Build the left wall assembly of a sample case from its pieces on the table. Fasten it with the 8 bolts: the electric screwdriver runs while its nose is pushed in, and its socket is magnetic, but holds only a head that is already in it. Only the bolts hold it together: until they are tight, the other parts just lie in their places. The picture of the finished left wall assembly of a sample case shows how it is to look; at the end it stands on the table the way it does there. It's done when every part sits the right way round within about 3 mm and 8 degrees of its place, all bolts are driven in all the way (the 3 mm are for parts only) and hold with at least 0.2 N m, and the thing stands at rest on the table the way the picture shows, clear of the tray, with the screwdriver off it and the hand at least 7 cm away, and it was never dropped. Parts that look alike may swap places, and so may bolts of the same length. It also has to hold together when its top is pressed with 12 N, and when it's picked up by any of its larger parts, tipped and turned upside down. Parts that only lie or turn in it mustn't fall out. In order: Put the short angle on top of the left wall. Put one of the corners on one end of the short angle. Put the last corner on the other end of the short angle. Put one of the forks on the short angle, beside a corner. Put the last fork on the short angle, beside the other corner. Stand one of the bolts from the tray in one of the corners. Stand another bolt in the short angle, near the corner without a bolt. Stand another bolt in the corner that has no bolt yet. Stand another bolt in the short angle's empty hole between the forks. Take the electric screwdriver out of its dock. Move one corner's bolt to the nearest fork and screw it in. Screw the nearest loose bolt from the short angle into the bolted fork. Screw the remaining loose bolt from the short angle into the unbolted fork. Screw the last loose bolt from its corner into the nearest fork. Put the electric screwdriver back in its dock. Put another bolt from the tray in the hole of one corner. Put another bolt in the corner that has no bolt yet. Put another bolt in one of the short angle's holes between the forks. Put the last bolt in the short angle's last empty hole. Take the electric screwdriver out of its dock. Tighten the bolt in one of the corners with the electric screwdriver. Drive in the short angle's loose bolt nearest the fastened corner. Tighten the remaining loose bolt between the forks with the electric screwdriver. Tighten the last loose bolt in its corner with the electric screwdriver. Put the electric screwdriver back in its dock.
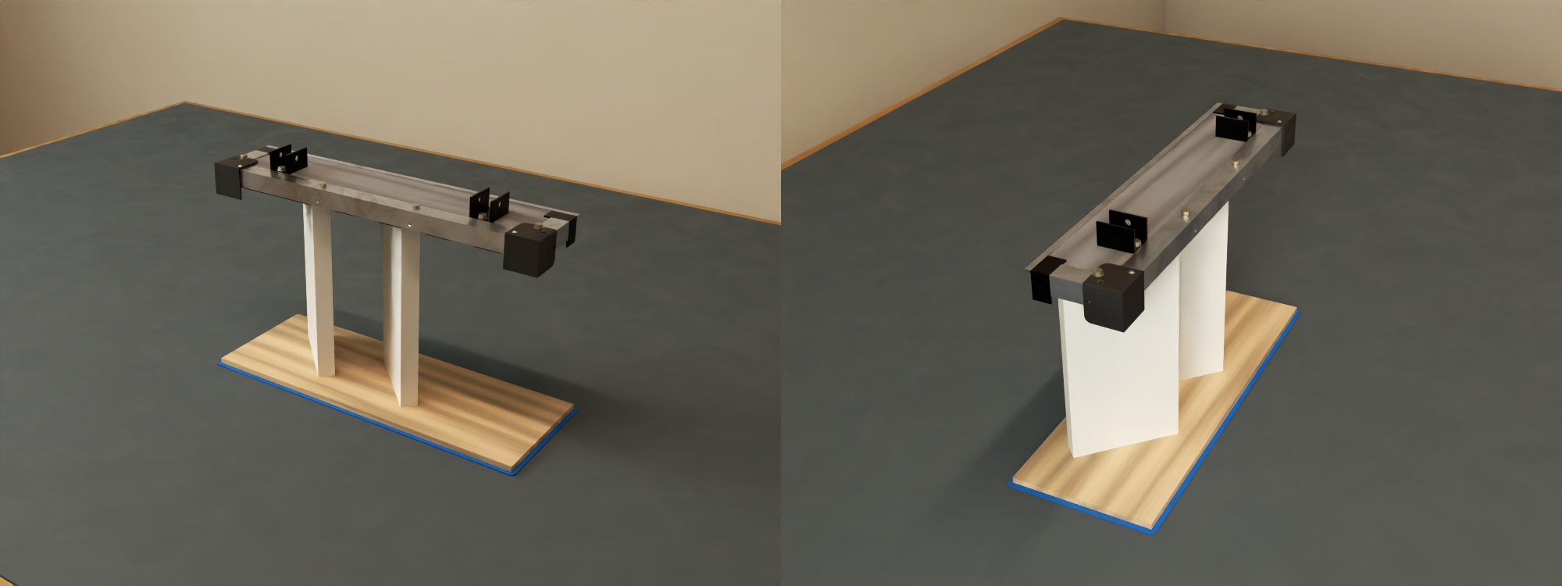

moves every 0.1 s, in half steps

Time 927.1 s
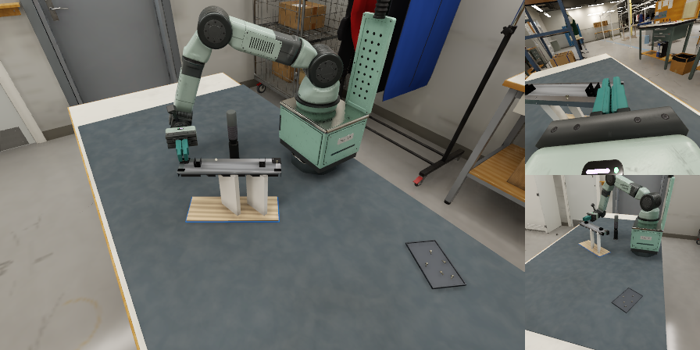C540 R441627420523505403403498476006e466552481

R499498496
R499498499
R499500501
hold
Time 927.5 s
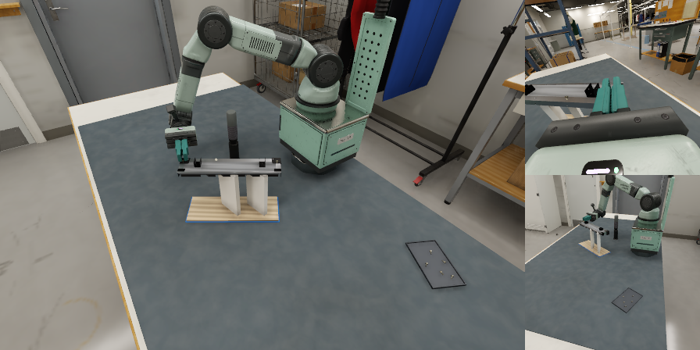C540 R441627420523505403403498476006e466552481

R499502501
R499502499
hold
hold
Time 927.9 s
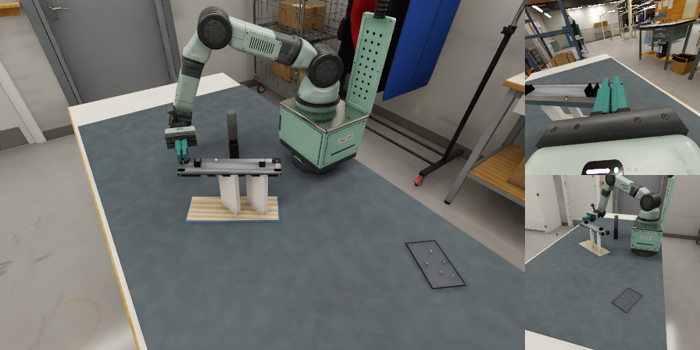C540 R441627420524505403403498476006e465553481

R501502499
hold
R503504500503500500500
hold
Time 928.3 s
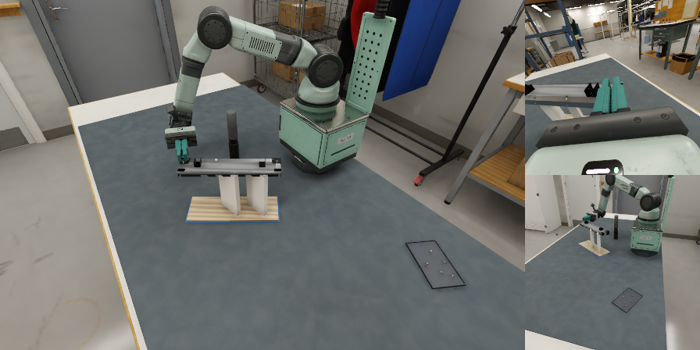C540 R441627420523505403403498477006e466552481

R500504500
hold
hold
R500500500
hold
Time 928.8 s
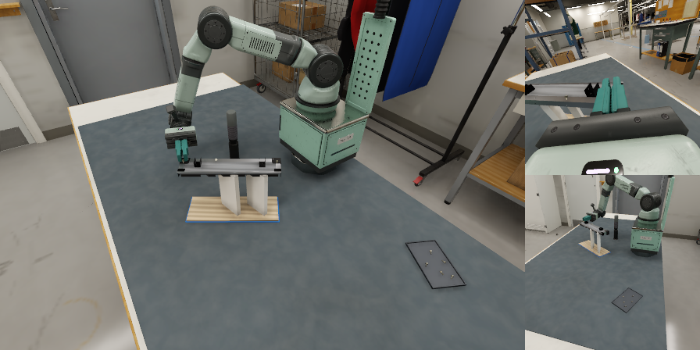C540 R441627420524505403403499476006e466552481

R500500500500500500500
hold
hold
hold
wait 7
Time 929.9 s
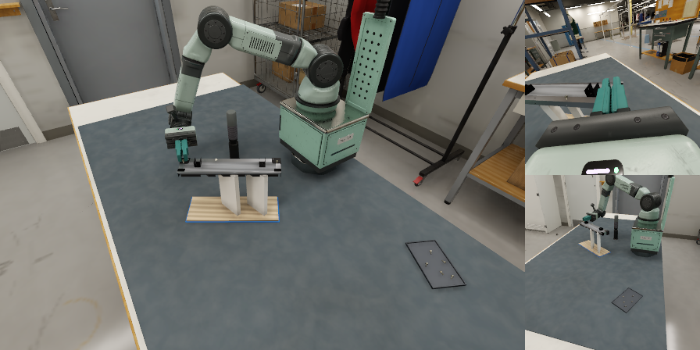C540 R441627420524505403403499476006e466552481

hold
hold
hold
hold
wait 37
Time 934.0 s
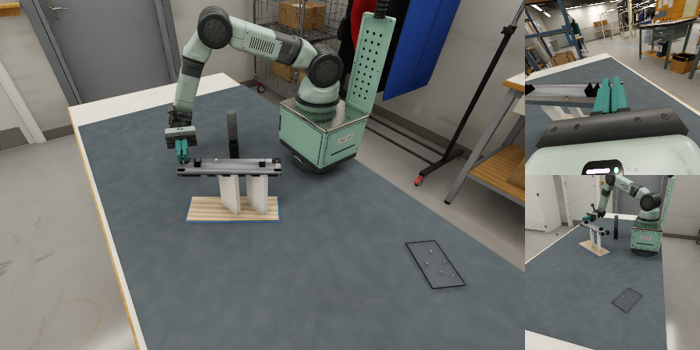C540 R441627420524505403403499476006e466552481

hold
hold
hold
hold
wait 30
